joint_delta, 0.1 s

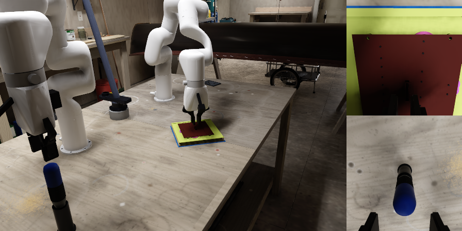R joints -21 -2 -22 114 -1 68 -123, 399 -650 258, 1 0 -100, -99 17 -1, 56. L joints 3 21 38 123 -20 41 6, 436 20 70, 0 0 -100, -74 -67 0, 14. Camera 950 -951 555, -50 77 -39, 85 53 -4

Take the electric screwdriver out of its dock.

L455442521551552503455500
